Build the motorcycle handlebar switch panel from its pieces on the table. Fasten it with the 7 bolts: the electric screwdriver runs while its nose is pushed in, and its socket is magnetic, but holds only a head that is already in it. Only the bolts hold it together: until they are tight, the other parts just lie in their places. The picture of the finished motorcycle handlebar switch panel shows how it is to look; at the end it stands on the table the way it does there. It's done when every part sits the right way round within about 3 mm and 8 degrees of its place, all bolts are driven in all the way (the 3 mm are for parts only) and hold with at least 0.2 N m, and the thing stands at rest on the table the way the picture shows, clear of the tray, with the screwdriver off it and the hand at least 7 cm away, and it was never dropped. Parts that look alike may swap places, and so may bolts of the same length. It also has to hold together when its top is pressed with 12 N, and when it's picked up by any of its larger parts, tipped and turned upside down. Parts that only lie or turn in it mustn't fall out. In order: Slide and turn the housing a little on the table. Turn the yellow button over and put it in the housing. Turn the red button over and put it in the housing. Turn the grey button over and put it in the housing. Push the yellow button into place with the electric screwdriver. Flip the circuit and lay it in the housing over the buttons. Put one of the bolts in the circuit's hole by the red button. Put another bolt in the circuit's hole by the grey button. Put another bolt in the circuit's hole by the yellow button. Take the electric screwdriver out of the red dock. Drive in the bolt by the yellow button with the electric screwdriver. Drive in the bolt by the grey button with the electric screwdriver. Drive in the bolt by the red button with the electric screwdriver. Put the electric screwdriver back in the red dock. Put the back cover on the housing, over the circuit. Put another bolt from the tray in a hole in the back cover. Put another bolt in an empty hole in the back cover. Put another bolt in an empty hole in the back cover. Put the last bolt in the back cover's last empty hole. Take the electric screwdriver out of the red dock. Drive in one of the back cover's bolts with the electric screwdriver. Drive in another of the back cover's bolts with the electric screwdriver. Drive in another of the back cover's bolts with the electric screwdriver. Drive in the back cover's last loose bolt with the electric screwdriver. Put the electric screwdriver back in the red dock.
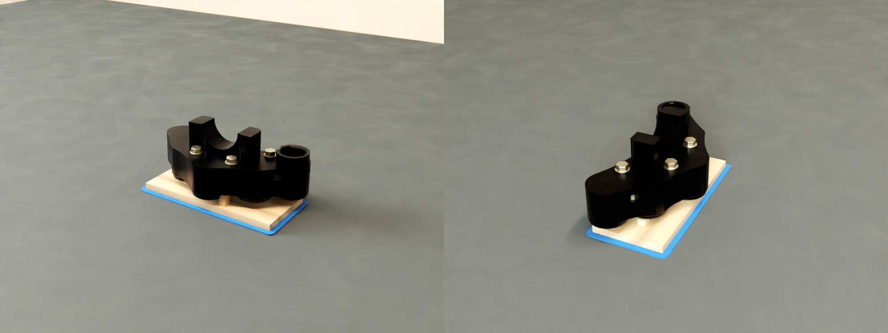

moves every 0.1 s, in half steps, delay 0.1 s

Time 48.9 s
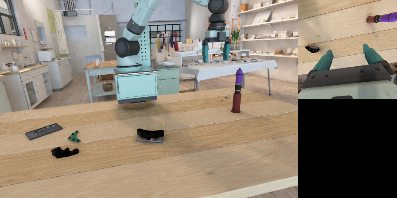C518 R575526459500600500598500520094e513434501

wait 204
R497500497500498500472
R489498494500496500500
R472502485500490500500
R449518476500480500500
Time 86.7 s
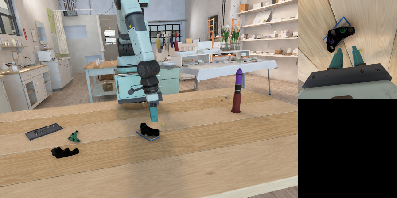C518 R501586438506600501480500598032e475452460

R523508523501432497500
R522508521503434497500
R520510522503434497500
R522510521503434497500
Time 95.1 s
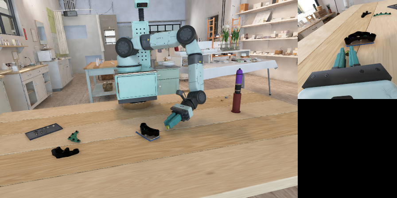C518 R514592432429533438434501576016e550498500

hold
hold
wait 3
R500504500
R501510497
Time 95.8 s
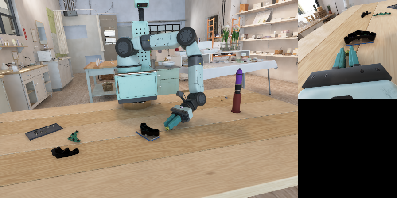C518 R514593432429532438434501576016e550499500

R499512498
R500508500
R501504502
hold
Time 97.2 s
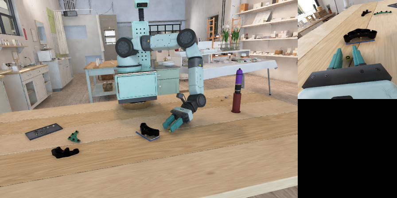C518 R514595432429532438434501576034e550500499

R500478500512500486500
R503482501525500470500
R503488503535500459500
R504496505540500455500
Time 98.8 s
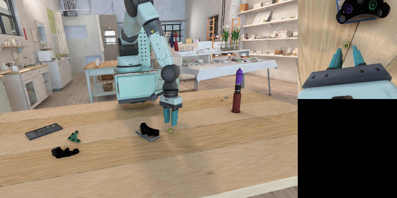C518 R519592436499600499435500576034e487460457

hold
hold
hold
hold
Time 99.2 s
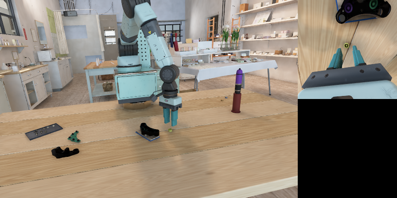C518 R519592436500600500435500576034e487461456

hold
hold
hold
hold
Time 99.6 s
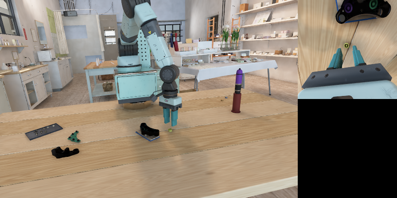C518 R519592436500600500435500576034e487461456

hold
hold
R500500500499500498500
R503506501501500493500
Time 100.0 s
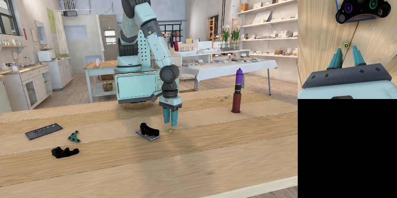C518 R519592436500600500435500576034e487461456

R504512500502500488500
R504518500503500486500
R503520501501500487500
R500522500501502491500
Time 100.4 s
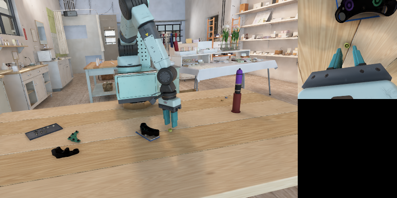C518 R519595436508600501435504576034e482464454

R502518499
R502514499
R501508502
R500504500
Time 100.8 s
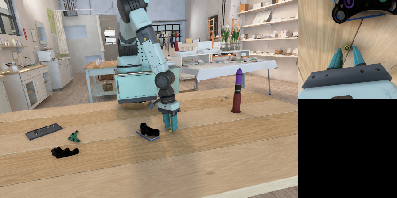C518 R519598436510599501436506577034e483466453

hold
hold
hold
hold
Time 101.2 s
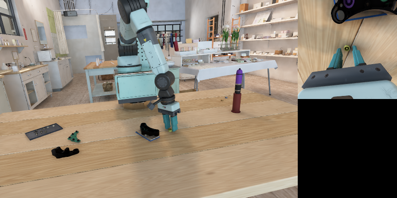C518 R520599436510599501436506577034e483466453

R500500500500500500497
R500500500500500500508
hold
hold
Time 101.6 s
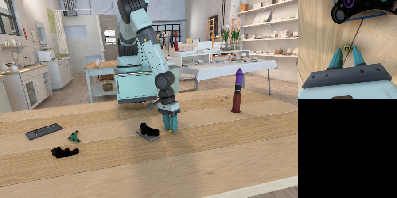C518 R520598436510599501436506577034e483466453

hold
R500500500500500500497
hold
R500500500500500500497
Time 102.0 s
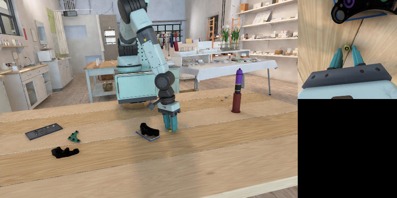C518 R520598436510599501436506577029e483466453

hold
R500500500500500500497
hold
R500500500500500500497
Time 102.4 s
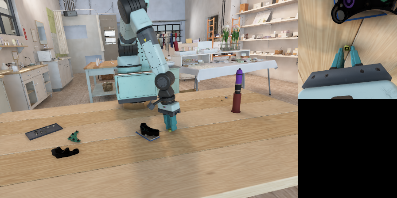C518 R520599436510599501436506577023e483466453

hold
R500500500500500500497
hold
R500500500500500500497
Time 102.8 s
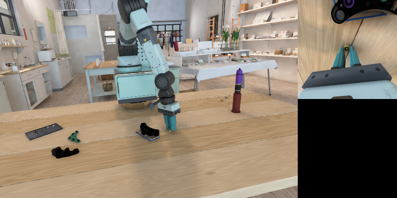C518 R520599436510599501436506577018e483466453

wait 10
R500494500
R499480498
R490464491501498502500
R471450477500498504500
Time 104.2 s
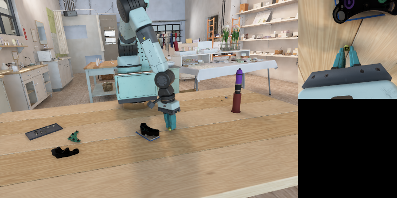C518 R519595436510600501436506576018e480463453

R452448463499500509500
R442460455498500512500
R444476454500500511500
R452492462499500509500
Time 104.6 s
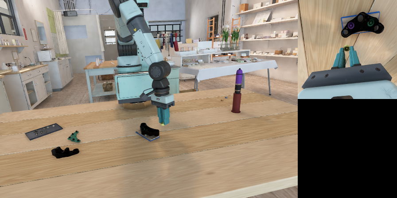C518 R507586426502600500435501576018e471459455

R468506474
R484516487499500503500
R494516496
R500508500
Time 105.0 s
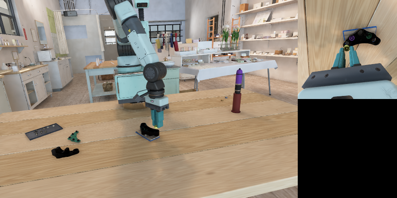C518 R503588424500600500435500576018e469461453

hold
hold
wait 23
R500502500
R499508498
